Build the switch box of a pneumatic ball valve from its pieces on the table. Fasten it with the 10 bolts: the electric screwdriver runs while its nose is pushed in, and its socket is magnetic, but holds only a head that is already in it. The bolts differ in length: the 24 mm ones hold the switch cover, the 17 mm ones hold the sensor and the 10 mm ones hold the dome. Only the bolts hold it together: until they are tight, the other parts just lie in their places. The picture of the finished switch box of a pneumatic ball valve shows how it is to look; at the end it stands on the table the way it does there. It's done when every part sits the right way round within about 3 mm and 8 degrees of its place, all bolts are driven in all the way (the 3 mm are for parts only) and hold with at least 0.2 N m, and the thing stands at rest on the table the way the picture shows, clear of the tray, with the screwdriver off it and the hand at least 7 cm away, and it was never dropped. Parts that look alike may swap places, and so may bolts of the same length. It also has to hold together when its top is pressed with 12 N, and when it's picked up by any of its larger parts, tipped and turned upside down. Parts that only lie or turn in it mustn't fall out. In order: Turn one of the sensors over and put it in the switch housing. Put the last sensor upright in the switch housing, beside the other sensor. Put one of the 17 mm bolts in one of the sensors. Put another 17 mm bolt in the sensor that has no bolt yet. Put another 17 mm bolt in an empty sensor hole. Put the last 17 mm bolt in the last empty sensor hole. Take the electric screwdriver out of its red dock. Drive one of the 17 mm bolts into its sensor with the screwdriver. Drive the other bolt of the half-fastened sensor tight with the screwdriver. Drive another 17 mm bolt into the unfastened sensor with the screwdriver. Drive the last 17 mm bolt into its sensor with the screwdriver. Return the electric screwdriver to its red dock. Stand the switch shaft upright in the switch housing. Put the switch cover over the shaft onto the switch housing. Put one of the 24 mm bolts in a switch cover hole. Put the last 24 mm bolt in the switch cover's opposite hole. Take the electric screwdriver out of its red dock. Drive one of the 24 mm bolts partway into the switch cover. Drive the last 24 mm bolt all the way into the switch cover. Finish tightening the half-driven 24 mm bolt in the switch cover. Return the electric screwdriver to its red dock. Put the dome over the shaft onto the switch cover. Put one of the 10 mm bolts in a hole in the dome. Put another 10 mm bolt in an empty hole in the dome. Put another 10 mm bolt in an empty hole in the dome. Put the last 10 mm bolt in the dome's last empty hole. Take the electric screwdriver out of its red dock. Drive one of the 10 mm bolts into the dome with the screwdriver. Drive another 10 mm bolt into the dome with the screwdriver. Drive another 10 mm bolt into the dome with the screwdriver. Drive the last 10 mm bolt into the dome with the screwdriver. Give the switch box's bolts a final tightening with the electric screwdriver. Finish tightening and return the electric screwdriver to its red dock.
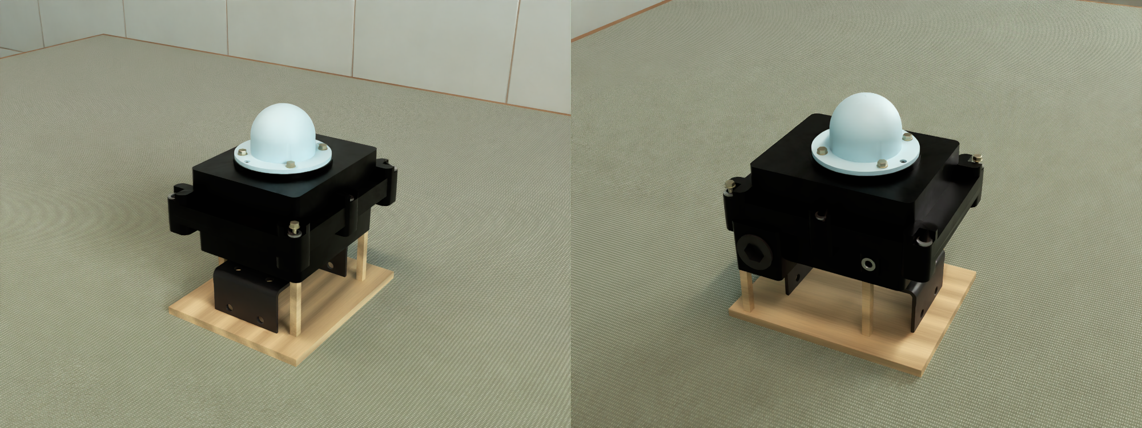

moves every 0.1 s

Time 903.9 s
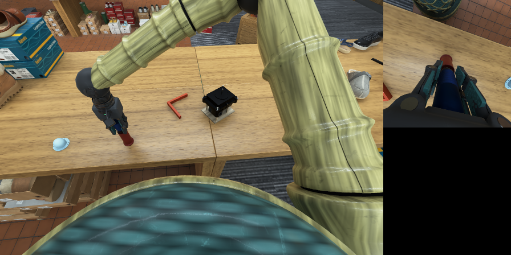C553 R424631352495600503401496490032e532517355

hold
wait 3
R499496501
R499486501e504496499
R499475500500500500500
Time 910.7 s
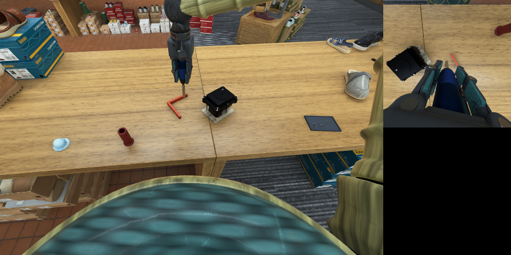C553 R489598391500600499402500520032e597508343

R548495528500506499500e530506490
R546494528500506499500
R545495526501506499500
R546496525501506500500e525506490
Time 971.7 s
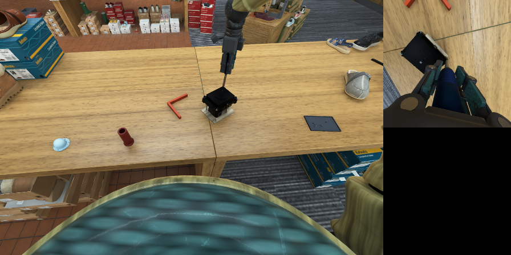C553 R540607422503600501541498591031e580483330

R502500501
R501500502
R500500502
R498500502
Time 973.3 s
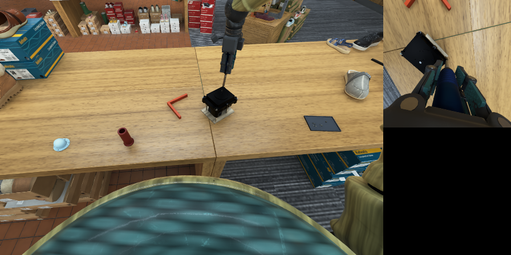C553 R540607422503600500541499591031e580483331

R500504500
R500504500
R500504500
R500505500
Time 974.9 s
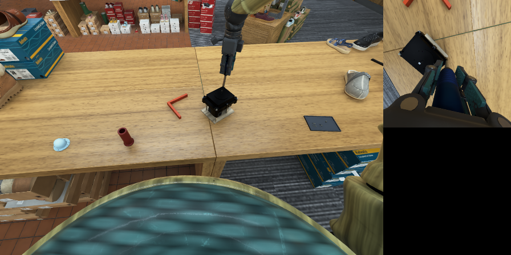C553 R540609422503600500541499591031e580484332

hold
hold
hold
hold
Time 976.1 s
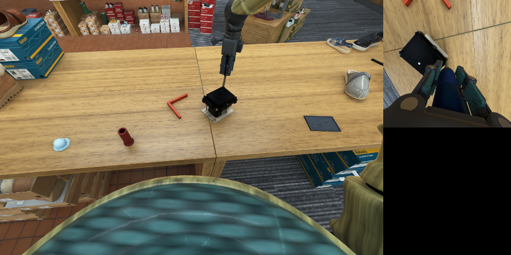C553 R540609422503600500541499591031e580484332

hold
hold
hold
hold
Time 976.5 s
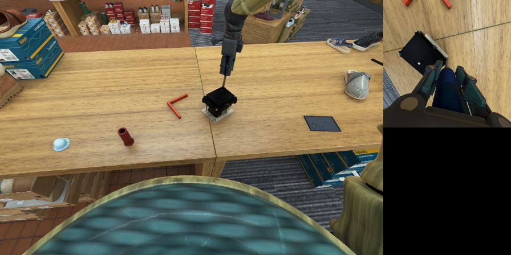C553 R540609422503600500541499591031e580484332

R500505500
R500504500
hold
R500505500
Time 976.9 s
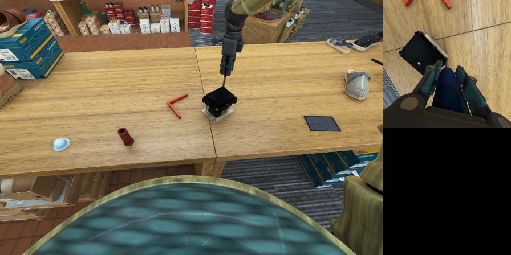C553 R540609422503600500541499591031e580484332

hold
R500506500
hold
hold
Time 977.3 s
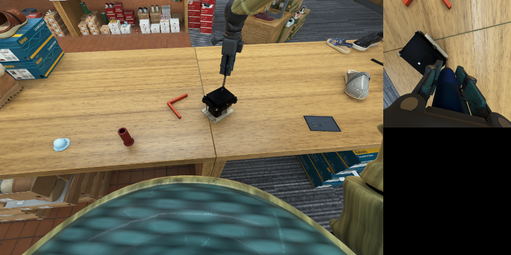C553 R540610422503600500541499591031e580484332

hold
hold
hold
hold
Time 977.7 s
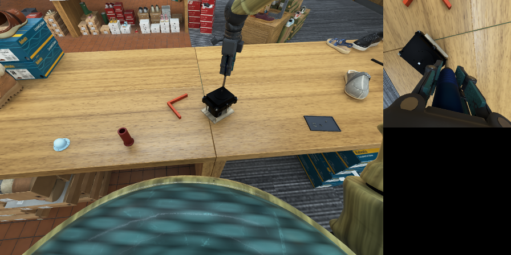C553 R540610422503600500541499591031e580484332

hold
R500505500e486496500
R500501500
R499496500
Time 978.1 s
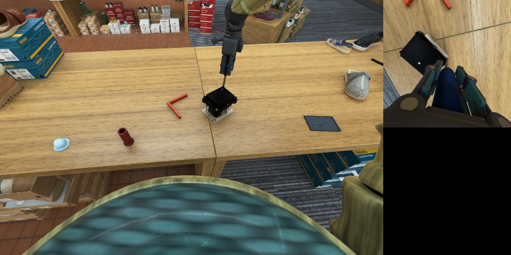C553 R540609422503600500541499591031e577483331

R499490500
R499487500
R497482501
R495481502
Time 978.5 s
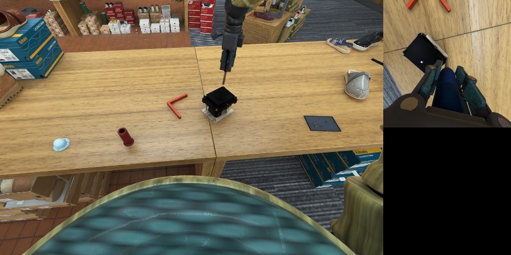C553 R539603422503600500541499591031e576481329

R496487502
hold
hold
hold
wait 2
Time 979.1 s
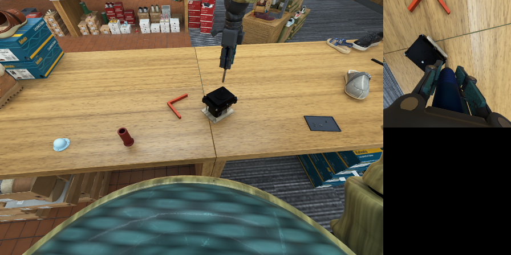C553 R538601423503600500541499591031e576480328

hold
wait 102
R498495499
R496485497
R494477495
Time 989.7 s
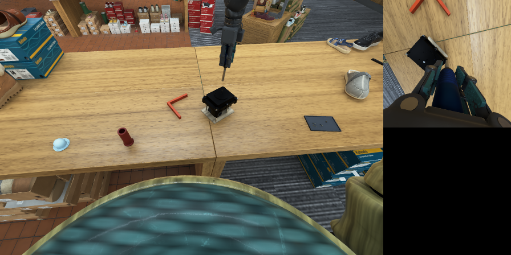C553 R537598422503600500541499591031e576479327

R494476495
R495482496
R498491498
hold
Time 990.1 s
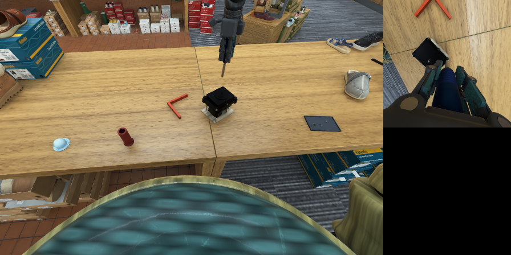C553 R536592421503600500541499591031e575475324

hold
hold
hold
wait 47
R492497495500496500500
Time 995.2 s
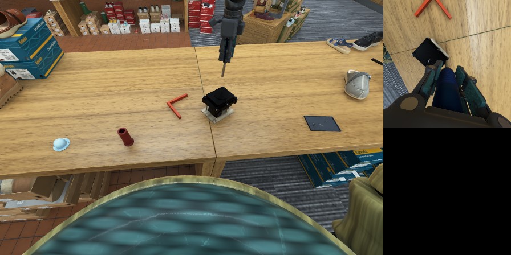C553 R536592421503600500540499591031e575475324

R483494489500489500500
R471492481500481499500
R460491475500474500500e500495494
R455495472500471500500
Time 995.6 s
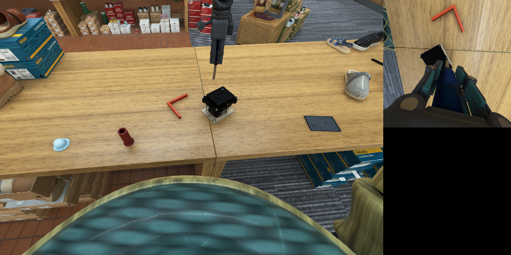C553 R522589412503600501510498599031e575473321

R456498472500470500500
R455501472500469501500
R455501472499469501500
R455502472499469500500
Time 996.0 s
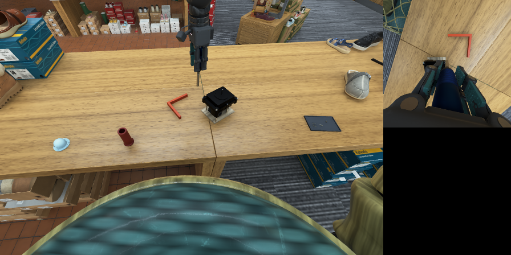C553 R503590400502600502465499593031e572473321

R454503473500470500500
R453504472500470501500
R453504472499470501500e493509512
R453504472499469501500
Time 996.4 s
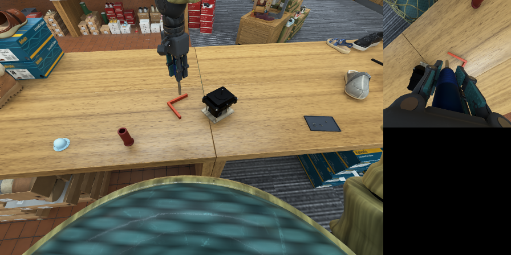C553 R483592388501600503427499568031e568475324

R454504473500469501500
R454504472500470501500
R454504472500470500500
R454505472499470500500
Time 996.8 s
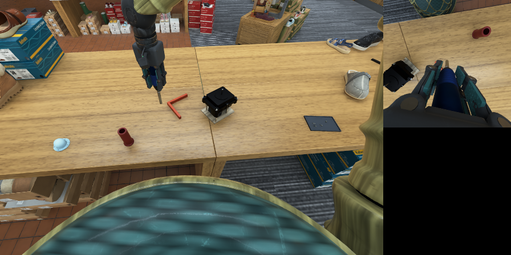C553 R463594376500600503404499528031e560478329

R454505472499470501500
R453505471500469501500
R454504471500469501500e475516514
R453506471500470501500
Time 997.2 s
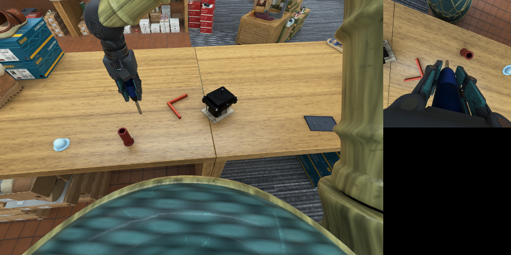C553 R443597363499600502402499482031e549484335

R454508473500470501500
R457511474500471500500
R462514476500474500500e472522513
R474517483500483501500
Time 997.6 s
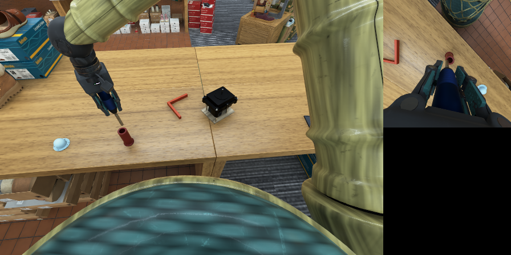C553 R425602353498600501417499445031e536492340

R489517493500493501500
R498510498
R500503499
R500500500500500500500
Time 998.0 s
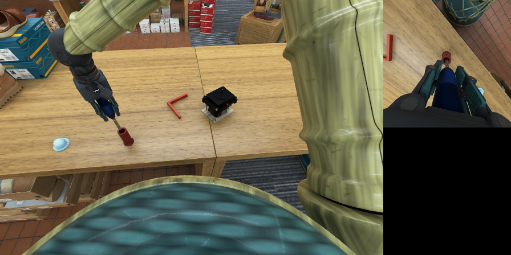C553 R423606352497600501418499442031e533495342

hold
hold
hold
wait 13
R501506500
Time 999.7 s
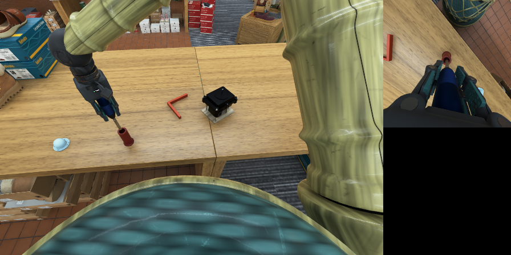C553 R424606352498600501419499442031e533496342

R501516500
R501525500501500500500
R501530500
R500531498
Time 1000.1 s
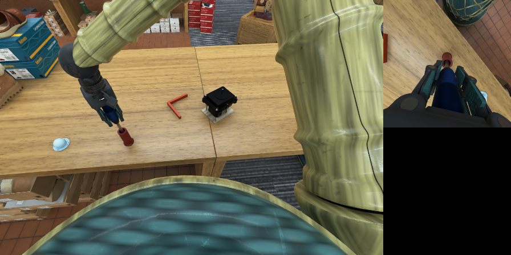C553 R424617352498600502419499442031e529499344

R500531498
R500527500
R500522500e493513507
R500515501
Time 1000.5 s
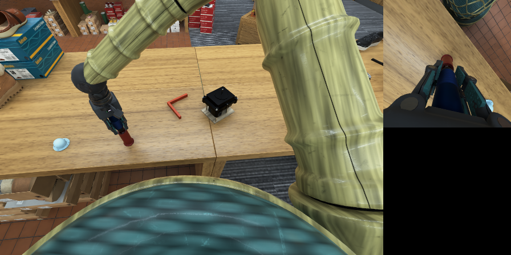C553 R424629352498600502419499442031e525504346

R500510501
R500504500
hold
hold
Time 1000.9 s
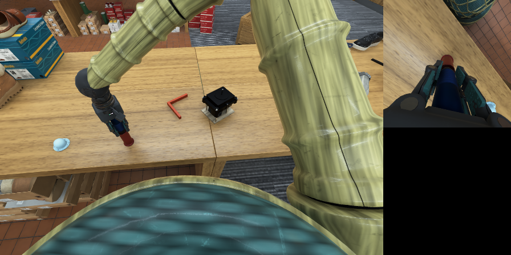C553 R424632352497600502419499442031e524506347

hold
R500499499500500500528
R500500499
hold
R500500500
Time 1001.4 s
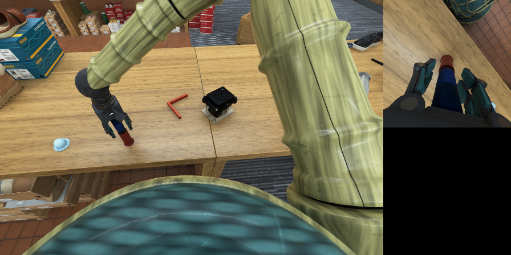C553 R424632352497600502419499442059e524506347

hold
R500494500
R500484500
R501472499
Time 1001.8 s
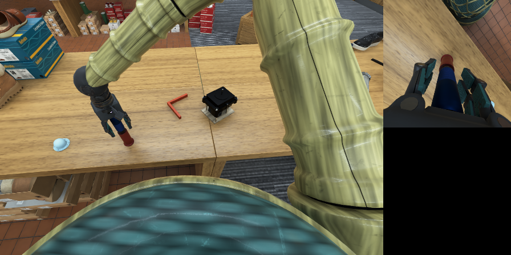C553 R424629352497600502419499442060e525504346

R502462498
R502457499
R501459500
R500468500
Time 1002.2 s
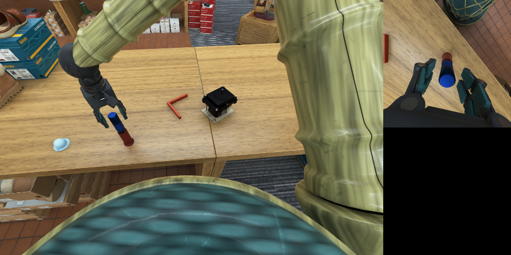C553 R424612352497600503419499442060e531496342

R500480500e507496498
R499490500
hold
hold
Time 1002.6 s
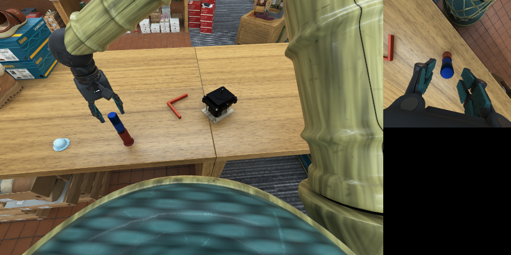C553 R424606351497600502419499442059e533495341

hold
hold
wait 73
R501499500
R501489500
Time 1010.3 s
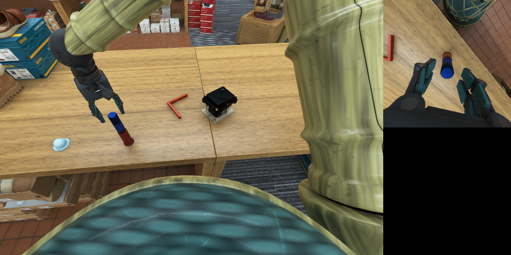C553 R425606352497600502419499442060e533495341

R501478500
R500475500
R500481500
R500490500
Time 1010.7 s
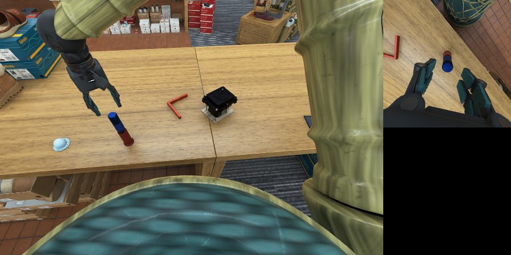C553 R425597352497600502419499442060e536491339

hold
R500499500
hold
hold
B500500501
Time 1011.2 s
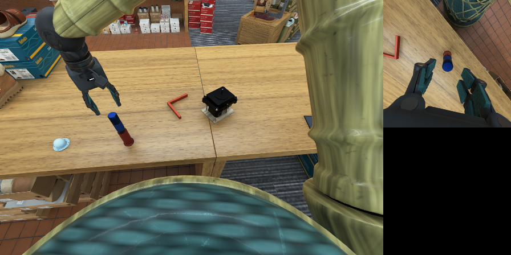C553 R425596352497600502419499442060e536491339

R498500498500499500500 B500500507
R492500495500498500500 B500500518
R484500491500497499500 B500500529
R480501488500496499500 B500500539
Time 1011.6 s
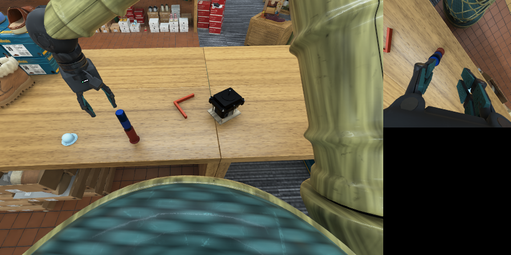C553 R420596349498600502421499439060e535491338

R480500487500495500500 B500500548
R482500488500496500500 B500500556
R483500488500496500500 B500500564
R483500489500496500500 B500500570
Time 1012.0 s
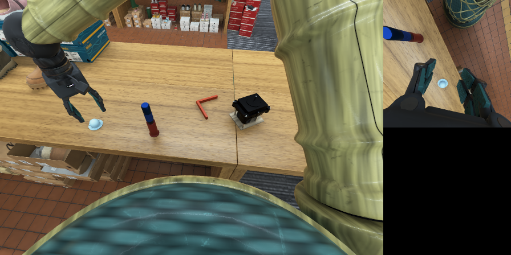C553 R412596344498600502425499434060e529492337

R485500490500497500500 B500500575
R490500492500498501500 B500500578
R493500493500498501500 B500500580
R494500495500498500500 B499500581
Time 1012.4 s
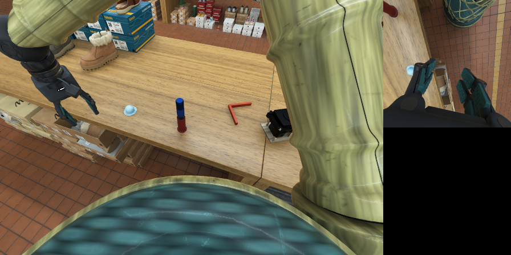C553 R408596341497600501427499432060e525493336

B499500579
R500499500 B500500576
R504499502 B500500572
R506500504500501501500e507501503 B500500568
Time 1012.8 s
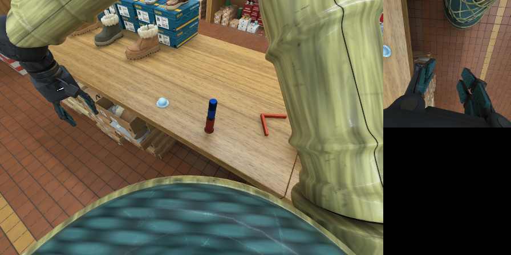C553 R408596341498600501427499431060e524493336

R507500505500502500500 B500500561
R510500507500503500500 B500500553
R514500509500504500500 B500500545
R517499511500504500500 B500500535
